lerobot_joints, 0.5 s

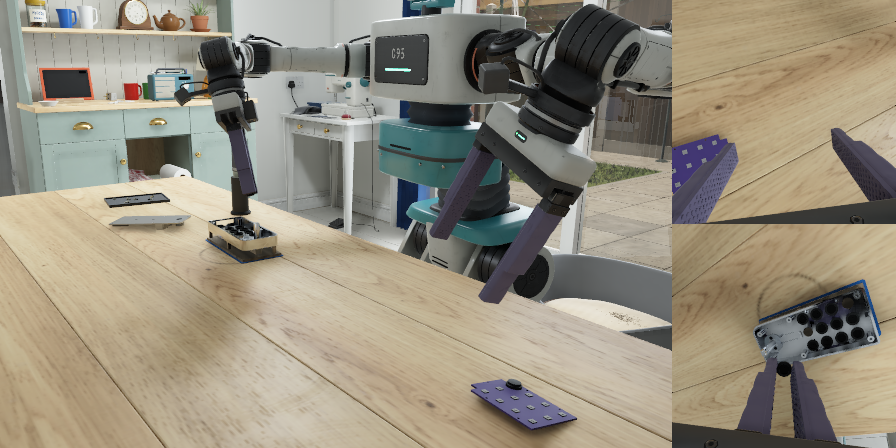R joints 91 19 -90 82 -75 74 -94, 486 27 879, -7 36 -93, -43 -85 -30, 17. L joints 61 88 -57 68 -67 87 -24, 417 585 894, 26 -36 -90, -10 -93 34, 108. Torso joints 284. Base. Camera 849 1120 1112, -43 -86 -26, -90 45 0
{"right_j1.pos": 91.3, "right_j2.pos": 19.2, "right_j3.pos": -89.9, "right_j4.pos": 82.1, "right_j5.pos": -75.2, "right_j6.pos": 73.8, "right_j7.pos": -94.3, "right_grip.pos": 13, "left_j1.pos": 61.5, "left_j2.pos": 88.4, "left_j3.pos": -56.9, "left_j4.pos": 67.8, "left_j5.pos": -67.3, "left_j6.pos": 86.7, "left_j7.pos": -24.0, "left_grip.pos": 84, "t1.pos": 283.9, "forward.pos": 0.0, "left.pos": 0.0, "turn_left.pos": 0.0}

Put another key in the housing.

{"right_j1.pos": 92.7, "right_j2.pos": 7.6, "right_j3.pos": -98.4, "right_j4.pos": 74.3, "right_j5.pos": -82.9, "right_j6.pos": 79.5, "right_j7.pos": -93.1, "right_grip.pos": 8, "left_j1.pos": 59.1, "left_j2.pos": 81.3, "left_j3.pos": -59.3, "left_j4.pos": 57.5, "left_j5.pos": -86.5, "left_j6.pos": 80.2, "left_j7.pos": -23.2, "left_grip.pos": 85, "t1.pos": 287.8, "forward.pos": 0.0, "left.pos": 0.0, "turn_left.pos": 0.0}
